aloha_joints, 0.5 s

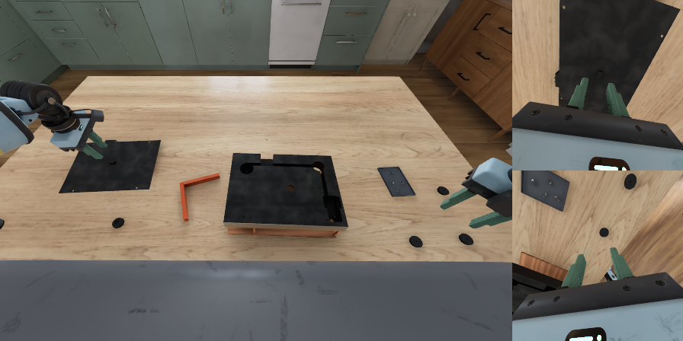R joints 113 95 -89 129 -90 89 -98, 330 -439 174, -1 0 -100, -75 -67 0, 46. L joints 103 60 -87 69 -95 75 -77, 575 512 89, 11 2 -99, -99 -6 -11, 34. Torso joints 417. Base. Head 0 56. Camera 180 0 552, 56 0 -83, 0 -100 0
[1.793, 1.051, -1.511, 1.203, -1.661, 1.301, -1.346, 0.31, 1.980, 1.664, -1.560, 2.257, -1.579, 1.550, -1.705, 0.41, 0.417, 0.000, 0.000, 0.000, 0.003, 0.972]

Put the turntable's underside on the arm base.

[1.794, 1.050, -1.512, 1.204, -1.664, 1.301, -1.341, 0.31, 1.844, 1.760, -1.647, 2.020, -1.653, 1.337, -1.798, 0.41, 0.417, 0.000, 0.000, 0.000, 0.003, 0.972]
